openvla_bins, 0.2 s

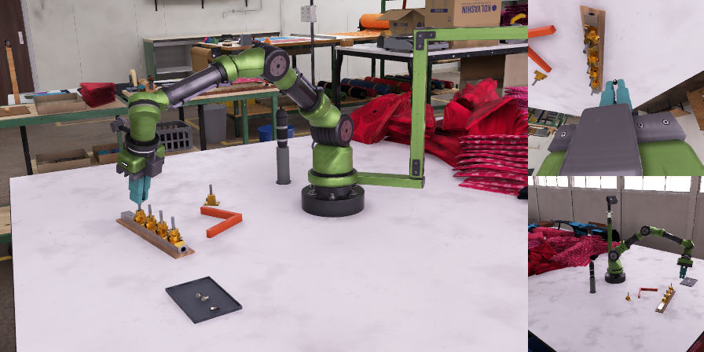R -274 42 1276, -17 80 58, -55 41 -73, 8. Camera 540, -4 -96 -29

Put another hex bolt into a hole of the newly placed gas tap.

112 121 159 111 143 111 0
